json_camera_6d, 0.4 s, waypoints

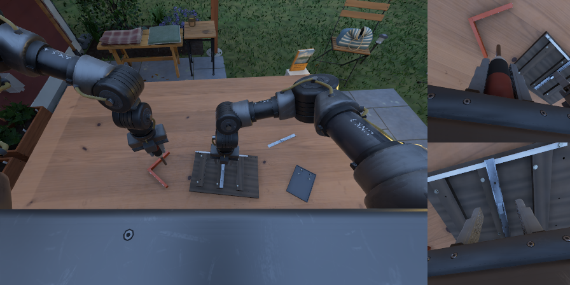R 44 87 736, 0 50 87, 100 8 -5, 54. L -208 31 606, 0 49 87, 94 -30 17, 31. Base. Head 0 60. Camera 754, 0 -50 -87
{"right": {"position": [0.044, 0.087, 0.736], "rotation": [0.098, -0.863, 0.495, 0.995, 0.083, -0.053], "gripper": 0.054}, "left": {"position": [-0.208, 0.031, 0.606], "rotation": [-0.344, -0.820, 0.458, 0.939, -0.298, 0.171], "gripper": 0.031}, "base": [0.000, 0.000, 0.000], "head": [-0.002, 1.048]}

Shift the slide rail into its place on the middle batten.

{"right": {"position": [0.042, 0.117, 0.756], "rotation": [0.107, -0.861, 0.497, 0.994, 0.090, -0.057], "gripper": 0.040}, "left": {"position": [-0.208, 0.031, 0.605], "rotation": [-0.344, -0.820, 0.457, 0.939, -0.298, 0.171], "gripper": 0.010}, "base": [0.000, 0.000, 0.000], "head": [0.001, 1.046]}
